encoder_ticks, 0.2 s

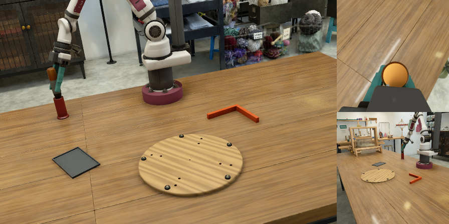R joints 100 22 123 45 25 -91, 0 -419 128, 23 -39 -89, -88 -48 -1, 32. Camera 1395 -280 634, -88 19 -45, 26 96 -10
3182,2300,3444,2558,2334,1009,32

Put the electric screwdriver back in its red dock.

3172,2304,3439,2514,2326,1060,1
